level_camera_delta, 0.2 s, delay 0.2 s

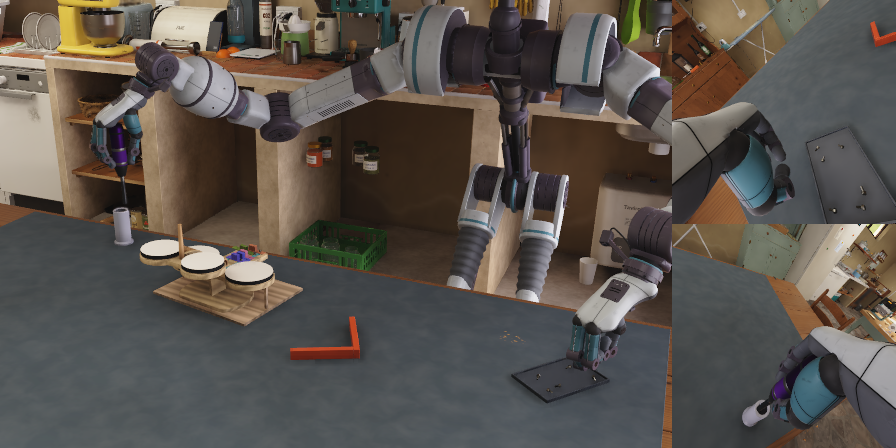R -528 560 1855, 2 100 0, -93 2 -37, 25, tips 22 35 153, 33 81 155, 9 80 154. L 443 716 1159, 0 100 0, 78 0 63, 0, tips 24 -44 134, 27 -72 136, 9 -54 93. Base. Camera 1547, 0 37 93, 100 0 0

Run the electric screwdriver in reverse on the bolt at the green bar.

R573489453501485499485t502524493i498487496m500490496 L501500500t500500500m500500500 B500500500
